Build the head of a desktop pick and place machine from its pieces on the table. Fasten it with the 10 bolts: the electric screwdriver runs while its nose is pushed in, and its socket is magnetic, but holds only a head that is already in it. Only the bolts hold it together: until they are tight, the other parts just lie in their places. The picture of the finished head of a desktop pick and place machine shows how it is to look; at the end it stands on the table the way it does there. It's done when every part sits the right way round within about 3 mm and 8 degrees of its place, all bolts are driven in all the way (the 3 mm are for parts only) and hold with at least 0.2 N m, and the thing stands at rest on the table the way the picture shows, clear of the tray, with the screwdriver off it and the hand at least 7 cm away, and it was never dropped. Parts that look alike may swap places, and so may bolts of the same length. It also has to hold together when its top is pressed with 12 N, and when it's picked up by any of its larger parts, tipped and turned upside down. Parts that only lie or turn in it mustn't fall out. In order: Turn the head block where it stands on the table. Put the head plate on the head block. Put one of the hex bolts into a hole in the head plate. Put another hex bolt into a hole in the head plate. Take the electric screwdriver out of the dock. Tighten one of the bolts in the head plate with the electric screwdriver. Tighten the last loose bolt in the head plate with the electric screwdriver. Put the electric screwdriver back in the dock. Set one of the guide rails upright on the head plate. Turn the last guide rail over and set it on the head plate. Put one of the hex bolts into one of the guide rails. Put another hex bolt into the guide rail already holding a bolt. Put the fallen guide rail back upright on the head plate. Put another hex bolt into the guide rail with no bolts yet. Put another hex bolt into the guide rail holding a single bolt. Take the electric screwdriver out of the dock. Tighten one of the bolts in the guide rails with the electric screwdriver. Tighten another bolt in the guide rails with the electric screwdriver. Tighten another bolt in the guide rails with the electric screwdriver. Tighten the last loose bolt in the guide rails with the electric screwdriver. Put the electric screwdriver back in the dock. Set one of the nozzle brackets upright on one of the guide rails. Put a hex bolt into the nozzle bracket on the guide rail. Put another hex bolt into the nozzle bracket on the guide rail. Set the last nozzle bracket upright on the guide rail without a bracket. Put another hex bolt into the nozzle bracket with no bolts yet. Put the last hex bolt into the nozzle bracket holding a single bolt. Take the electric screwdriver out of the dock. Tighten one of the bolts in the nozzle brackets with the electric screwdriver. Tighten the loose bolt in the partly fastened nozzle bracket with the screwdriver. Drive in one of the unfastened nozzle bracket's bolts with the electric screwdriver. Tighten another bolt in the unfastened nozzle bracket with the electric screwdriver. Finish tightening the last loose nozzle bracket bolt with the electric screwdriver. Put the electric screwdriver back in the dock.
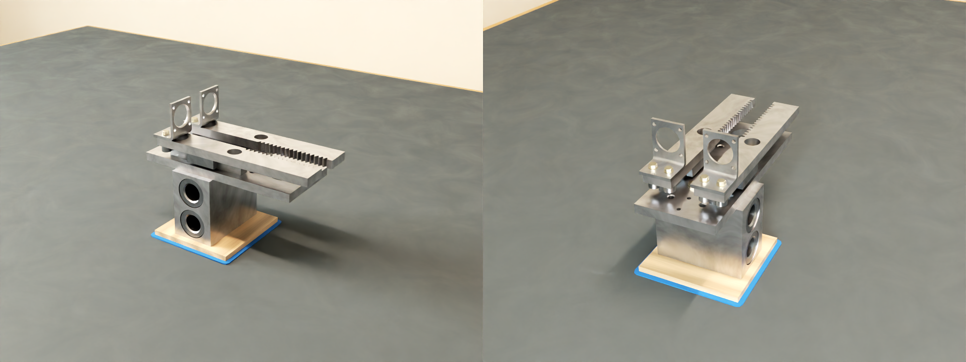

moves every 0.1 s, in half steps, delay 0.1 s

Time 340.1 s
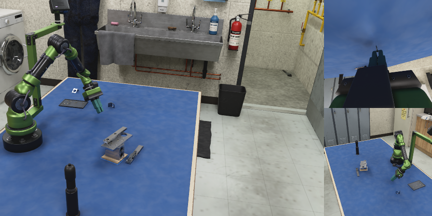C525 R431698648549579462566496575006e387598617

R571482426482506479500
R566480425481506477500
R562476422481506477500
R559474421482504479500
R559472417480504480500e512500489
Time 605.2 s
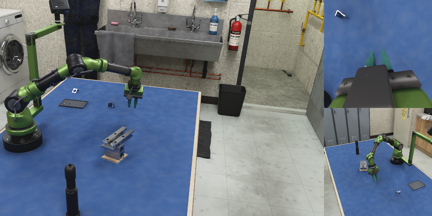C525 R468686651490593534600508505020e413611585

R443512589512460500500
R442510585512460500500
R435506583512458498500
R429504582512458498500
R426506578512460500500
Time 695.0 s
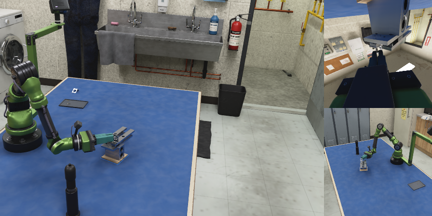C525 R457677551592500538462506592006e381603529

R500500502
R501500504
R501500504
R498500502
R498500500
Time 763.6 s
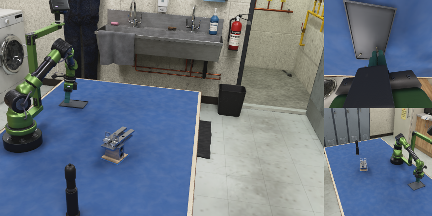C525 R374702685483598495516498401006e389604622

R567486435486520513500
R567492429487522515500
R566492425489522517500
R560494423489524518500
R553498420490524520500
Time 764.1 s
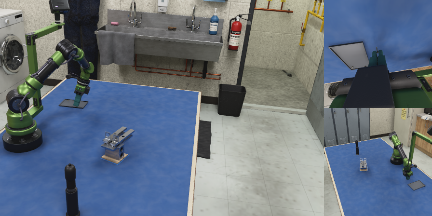C525 R391699665467594490496488401006e399602607

R549496421492526522500
R547490419495528524500
R543488418497532525500
R540486416499534525500
R536480415502536528500e516500417
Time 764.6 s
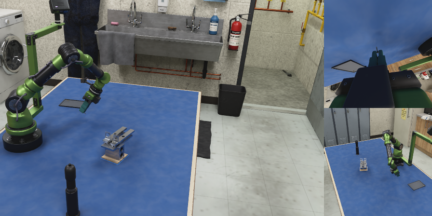C525 R404697643445583500472481406006e405602589

R532472416506540529500
R524468416510544531500
R520464416516548529500
R523460420520552527500
R526456425523554524500
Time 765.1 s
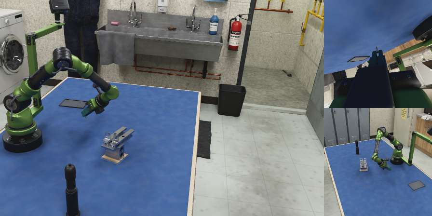C525 R410688622432566532443480420006e404600569

R529456431526556519500
R532456436530556516500e455498417
R534452438531556512500
R536448436530556508500
R541446430529558502500
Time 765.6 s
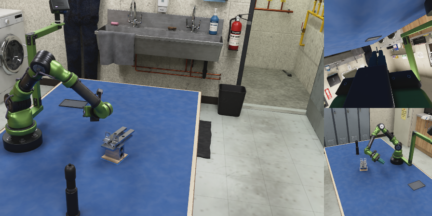C525 R419676604454541579411486456006e392598546

R544448426528558498500
R545454419527560494500
R544464414527560492500e455492481
R540480406525558491500e476494493
R535498403520556488500e492502491
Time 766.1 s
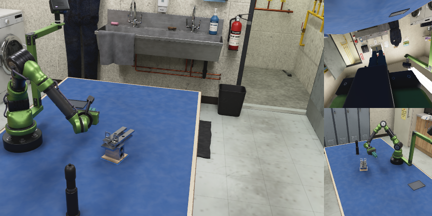C525 R431664581507518598400495508006e377595536

R530510404518554486500e501512485
R526518409516552487500e506520478
R519526431512540489500e511524475
R509532455507524494500e516526478
R504528479504512497500
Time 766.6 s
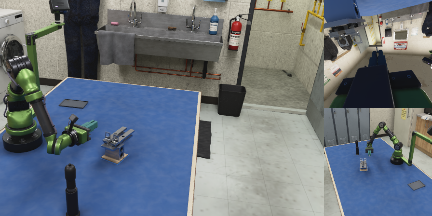C525 R437668559550501587413502550006e377599531

R501516494
R500508500
hold
hold
hold
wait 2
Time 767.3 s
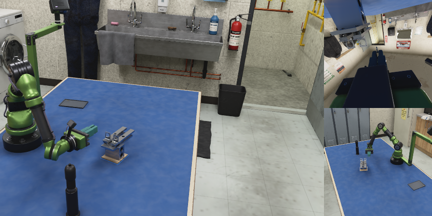C525 R438671557553500585415502553006e379602529

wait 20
R508500498
R520502496
R531504494
R539504492
R544504493
R544506493
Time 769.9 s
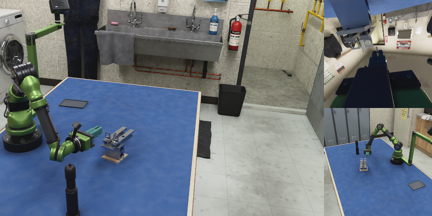C525 R445672555552500585415502552006e383605528

R533512493
R518520498
R506522501
R502516502
R502510500
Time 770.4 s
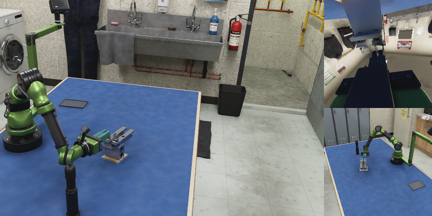C525 R451676555552500585415502552006e387610527

R500506500
hold
R500502500
hold
R500500502
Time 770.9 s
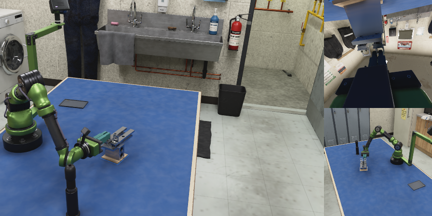C525 R451677555553500585415502553006e387610527

hold
R498500500
hold
R498502498
hold
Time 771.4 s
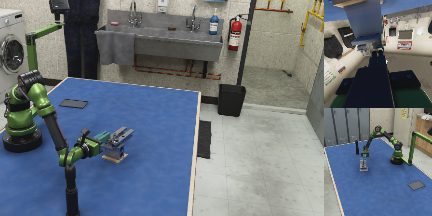C525 R451677555553500585415502553006e387610527

R500502498
R502502498
hold
R502502500
R502502502
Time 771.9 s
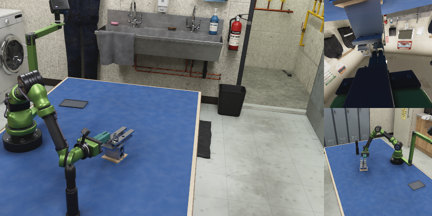C525 R451677555552499585415502552006e387611526

hold
R500500502
hold
R498498500
R498498498
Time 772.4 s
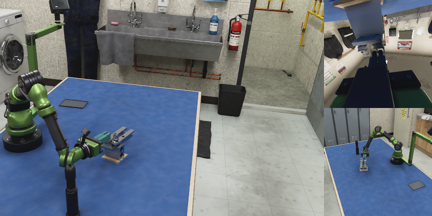C525 R451678555553500585415502553006e388611527

hold
R500502498
R500502498
R500502498
hold
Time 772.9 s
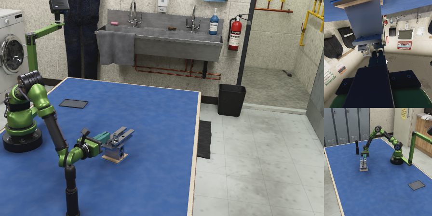C525 R451678554552500585415502552006e387611526

hold
hold
hold
hold
hold
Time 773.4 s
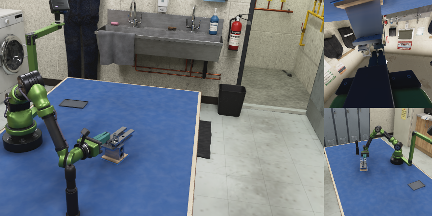C525 R451678554553500585415502553006e387611526

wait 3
R500502502
R500504502
R500504502
R500504500
hold
hold
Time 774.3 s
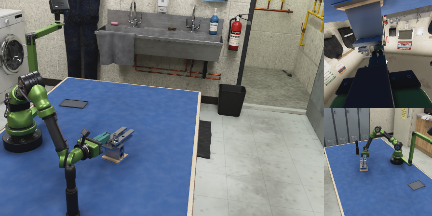C525 R451679555553500585415502553006e388611526

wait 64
R500502500
hold
R500504500
hold
hold
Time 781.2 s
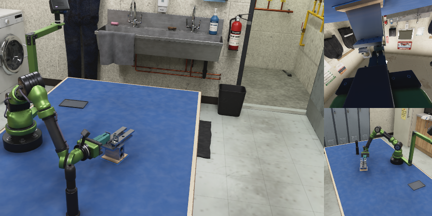C525 R451679555553500585415502553006e388612526

R502502500
hold
hold
R498500500
R496500499
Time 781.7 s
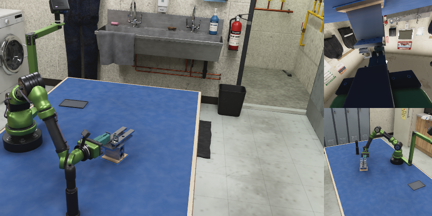C525 R451679555553500585415502553006e388612526

hold
R500500498
R502500500
hold
hold
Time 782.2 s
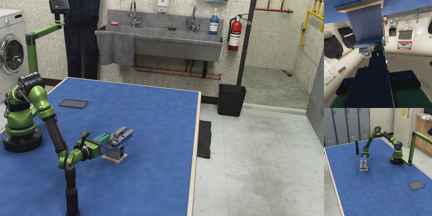C525 R451679554553500585415502552006e388612526

R500500500500500500514
R500500500500500500504
R498500498
R494498491
R493488487
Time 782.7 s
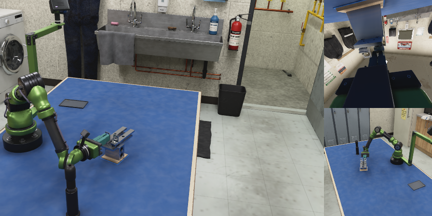C525 R450679554553500585415502553010e387612525

R493468487
R490454500498494498500
R487448525493482495500
R482454555486470493500
R476470582478458492500
